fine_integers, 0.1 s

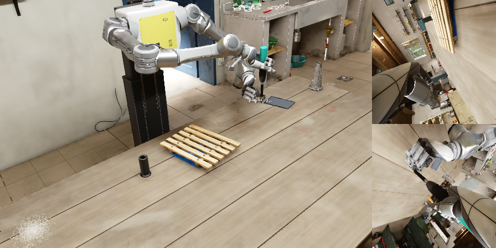R 754 175 345, 88 40 -25, -47 74 -49, 0, tips 25 83 120, 25 78 90, 5 49 78, -12 46 76. L 693 163 181, 96 4 -28, -5 100 -3, 0, tips 19 -43 122, 20 -56 123, 7 -49 67, -11 -47 60. Base. Camera 1603 -912 876, -71 50 -50, 61 79 -7
75363,17516,34518,-8325,16238,-725,0,2518,8300,11960,2513,7766,9030,538,4861,7753,-1245,4577,7634,69339,16254,18089,-676,18502,13,0,1850,-4334,12185,1970,-5617,12258,722,-4878,6742,-1083,-4701,6029,0,0,0

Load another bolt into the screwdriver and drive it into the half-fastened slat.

75324,17494,34570,-8346,16299,-710,0,2816,9590,10898,2518,7504,8825,588,4867,7376,-1247,4651,7312,69320,16246,18107,-676,18501,13,0,1657,-5166,11769,2061,-5048,11920,721,-4807,6761,-1081,-4709,6031,-3,-10,0
